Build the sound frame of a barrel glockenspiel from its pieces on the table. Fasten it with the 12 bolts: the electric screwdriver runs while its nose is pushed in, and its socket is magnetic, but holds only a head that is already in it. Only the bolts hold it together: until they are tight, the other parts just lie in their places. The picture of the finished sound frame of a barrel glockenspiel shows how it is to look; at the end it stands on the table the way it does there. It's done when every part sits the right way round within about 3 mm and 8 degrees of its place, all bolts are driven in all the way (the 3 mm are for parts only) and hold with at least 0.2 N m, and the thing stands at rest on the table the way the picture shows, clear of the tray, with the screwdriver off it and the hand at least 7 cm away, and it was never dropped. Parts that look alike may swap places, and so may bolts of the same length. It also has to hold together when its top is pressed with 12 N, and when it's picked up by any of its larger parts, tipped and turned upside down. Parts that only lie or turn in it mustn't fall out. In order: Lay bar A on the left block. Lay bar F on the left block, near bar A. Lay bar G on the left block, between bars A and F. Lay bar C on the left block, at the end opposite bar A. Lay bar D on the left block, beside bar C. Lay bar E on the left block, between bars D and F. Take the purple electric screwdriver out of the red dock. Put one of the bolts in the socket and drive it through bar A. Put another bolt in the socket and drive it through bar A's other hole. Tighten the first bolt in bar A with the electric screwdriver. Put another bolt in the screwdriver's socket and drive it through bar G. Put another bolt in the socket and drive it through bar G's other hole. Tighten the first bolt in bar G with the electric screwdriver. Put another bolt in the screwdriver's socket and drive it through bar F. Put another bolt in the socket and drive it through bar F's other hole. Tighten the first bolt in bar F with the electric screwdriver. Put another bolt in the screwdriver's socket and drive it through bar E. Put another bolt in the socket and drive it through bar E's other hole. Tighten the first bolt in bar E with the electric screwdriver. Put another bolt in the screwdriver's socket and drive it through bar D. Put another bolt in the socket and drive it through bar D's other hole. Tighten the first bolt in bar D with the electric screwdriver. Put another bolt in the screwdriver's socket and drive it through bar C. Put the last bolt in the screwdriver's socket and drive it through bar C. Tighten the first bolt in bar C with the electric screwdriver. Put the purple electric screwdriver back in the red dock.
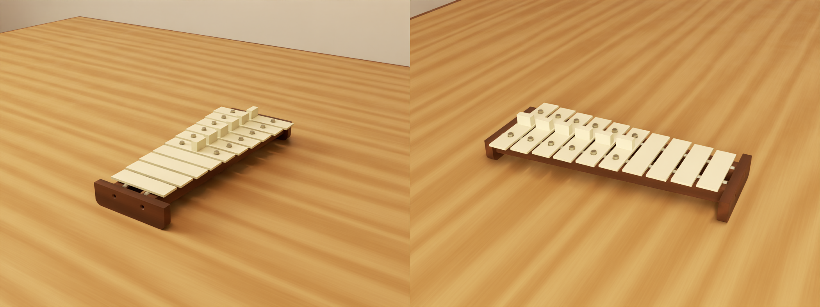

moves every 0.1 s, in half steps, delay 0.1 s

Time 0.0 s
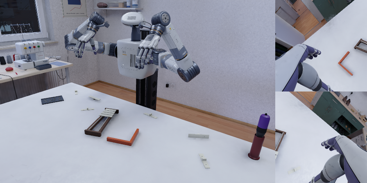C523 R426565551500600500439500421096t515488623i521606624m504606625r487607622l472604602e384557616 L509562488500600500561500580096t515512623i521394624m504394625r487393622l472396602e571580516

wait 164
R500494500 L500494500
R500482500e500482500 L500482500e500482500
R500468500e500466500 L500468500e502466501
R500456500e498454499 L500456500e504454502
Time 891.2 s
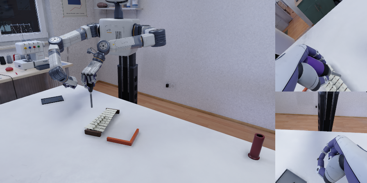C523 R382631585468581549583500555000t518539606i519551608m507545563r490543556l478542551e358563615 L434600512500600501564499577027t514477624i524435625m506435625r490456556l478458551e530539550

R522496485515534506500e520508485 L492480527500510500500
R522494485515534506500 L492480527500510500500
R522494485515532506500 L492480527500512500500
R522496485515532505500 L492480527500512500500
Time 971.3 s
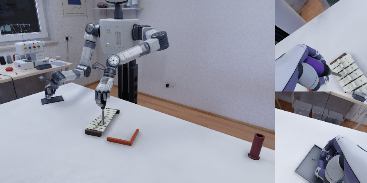C523 R337654585475595481440500580000t517536606i519558608m506544574r490541566l478539560e391620651 L454617491500600501534499594027t514477624i524435626m507435625r490456556l478458551e533544551

L499496502501512498500
L500496500501510498500
L502496501502490501500
L502496501502490501500
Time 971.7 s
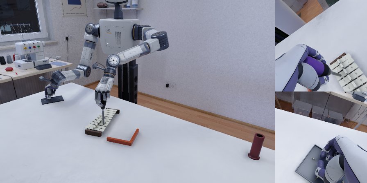C523 R337654584475595481440500580000t517536606i519558608m506544574r490541566l478539560e391620651 L454617491500600501535499594027t514477624i524435626m507435625r490456556l478458551e534545551

L499494502500510500500
L499494502501510498500
L499494502501494498500
L499492502
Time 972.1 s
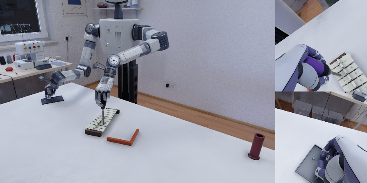C523 R337654584475595481440500580000t517536606i519558608m506544574r490541566l478539560e391620651 L454617491500600501536499593027t515477624i524435626m507435625r490456556l478458551e534545551

L499492502500502500500
L500492500500506500500
hold
Lt503465487
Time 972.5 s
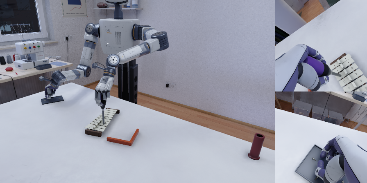C523 R337654585475595481440500580000t517536606i519558608m506544574r490541566l478539560e391620651 L454616491500600501537499593027t514477624i524435626m507435625r490456556l478458551e534545551

hold
hold
hold
hold
hold
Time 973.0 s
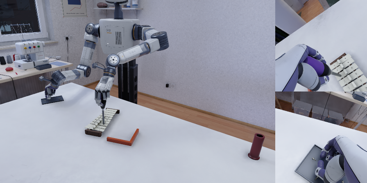C523 R337654585475595481440500580000t517536606i519558608m506544574r490541566l478539560e391620651 L454616491500600501537499593027t515477624i524435626m507435625r490456556l478458551e534545551

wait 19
Lt504465487
hold
hold
Lt503465487i498516494
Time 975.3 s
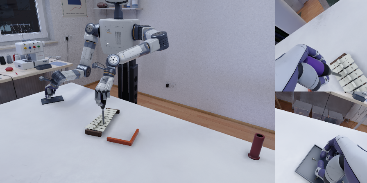C523 R337654585475595481440500580000t517536606i519558608m506544574r490541566l478539560e391620651 L454616491500600501537499593027t515477624i524435626m507435625r490456556l478458551e534545551

hold
hold
Li497515495
hold
hold
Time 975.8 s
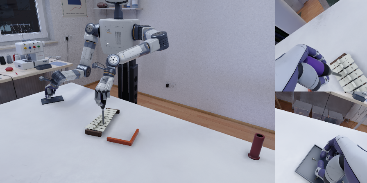C523 R337654585475595481440500580000t517536606i519558608m506544574r490541566l478539560e391620651 L454616491500600501537499593027t515477624i525435625m507435625r490456556l478458551e534545551

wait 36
Lt504465487
hold
hold
hold
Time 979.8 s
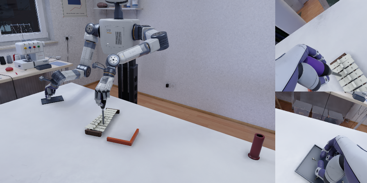C523 R337654585475595481440500580000t517536606i519558608m506544574r490541566l478539560e391620651 L454616491500600501537499593027t516477624i524435625m507435625r490456556l478458551e534545551

Lt503465487
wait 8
R498500499500502500500
R495500498
R493504495500504500500
R492506492500508500500
